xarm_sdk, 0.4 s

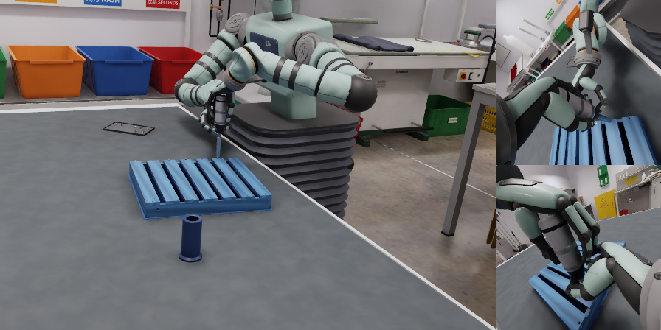R 385 257 123, -16 90 -41, 99 17 0, 11, tips 14 23 90, 15 56 92, 5 38 53. L 386 248 163, 0 0 -100, -35 94 0, 38, tips 13 -13 104, 20 -64 105, 5 -64 105. Base. Camera 1025 1567 567, -46 -82 -35, -88 46 9
right.set_servo_cartesian([384.7, 256.7, 123.4, -179.7, -66.0, 99.6])
right.set_gripper_position(114)
right.move_thumb(13.9, 23.4, 90.0)
right.move_index(15.3, 55.9, 91.5)
right.move_middle(5.5, 37.8, 53.0)
left.set_servo_cartesian([385.5, 248.1, 162.7, -179.8, -0.1, -159.7])
left.set_gripper_position(396)
left.move_thumb(12.6, -13.5, 104.5)
left.move_index(20.1, -63.5, 105.5)
left.move_middle(5.4, -63.7, 105.0)
base.move(0.0, 0.0, 0.0)

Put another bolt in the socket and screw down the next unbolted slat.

right.set_servo_cartesian([384.4, 257.1, 119.0, -179.9, -65.9, 99.9])
right.set_gripper_position(0)
right.move_thumb(16.9, 36.4, 85.0)
right.move_index(16.7, 41.8, 85.0)
right.move_middle(5.5, 37.8, 52.9)
left.set_servo_cartesian([385.2, 248.1, 155.4, -179.8, -0.1, -159.7])
left.set_gripper_position(386)
left.move_thumb(12.6, -14.5, 104.5)
left.move_index(20.1, -63.4, 105.5)
left.move_middle(5.4, -63.8, 105.0)
base.move(0.0, -0.2, 0.0)
